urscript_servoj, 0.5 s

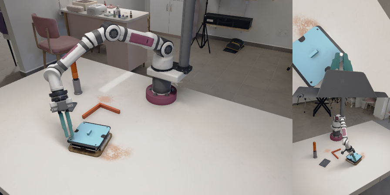R joints 24 60 62 15 70 -122, 541 -115 836, 24 42 -87, 87 -50 0, 8. Camera 973 529 1455, -71 -46 -53, -54 84 0
servoj([0.4232, 1.0559, 1.0763, 0.2601, 1.2236, -2.1219])
rq_move(229)

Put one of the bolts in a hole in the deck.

servoj([0.4238, 1.0658, 1.0803, 0.2693, 1.2098, -2.1269])
rq_move(255)
